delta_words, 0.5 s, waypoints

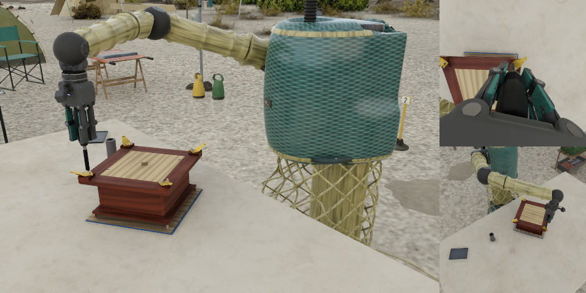R -384 381 1056, -1 100 -1, -86 0 51, 29. Base. Camera 661, 0 37 93, 100 1 0

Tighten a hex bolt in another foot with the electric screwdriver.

R down 5 away 6 tipright 1 close 29 B500500500
